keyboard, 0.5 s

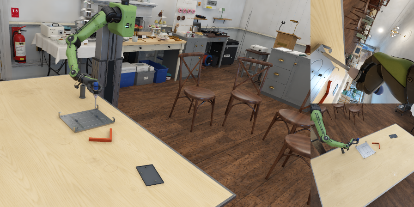R -297 740 1739, 39 23 -89, 92 -7 39, 25, tips 15 28 123, 24 68 125, 6 67 124, -10 43 56. Base. Camera 1657, 6 40 91, 99 -15 0

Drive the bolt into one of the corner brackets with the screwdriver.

> x15
